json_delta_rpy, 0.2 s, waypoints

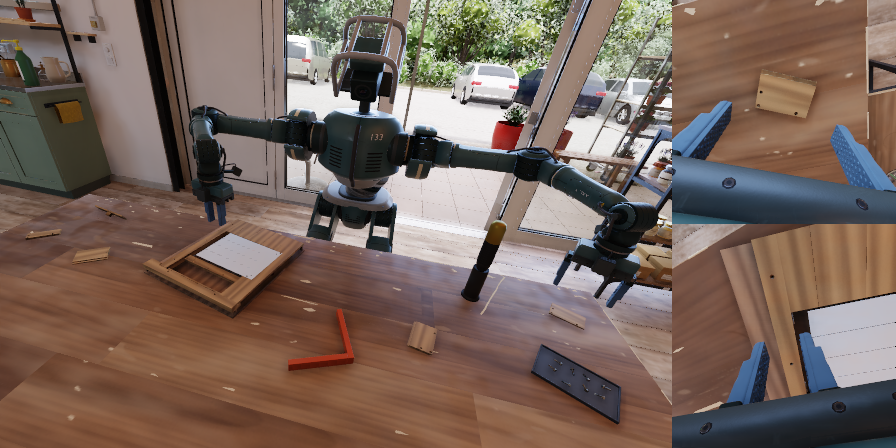R 400 -358 80, 0 0 -100, 21 98 0, 32. L 414 639 92, 0 0 -100, 45 89 0, 100. Base. Camera 1106 129 563, -85 -15 -51, -22 97 8

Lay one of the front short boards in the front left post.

{"right": {"position": {"x": -0.1, "y": 0.0, "z": -0.1}, "rotation": {"roll": 0.0, "pitch": -0.1, "yaw": 0.0}}, "left": {"position": {"x": -0.6, "y": 0.8, "z": -12.0}, "rotation": {"roll": -0.1, "pitch": -0.1, "yaw": 0.0}}}
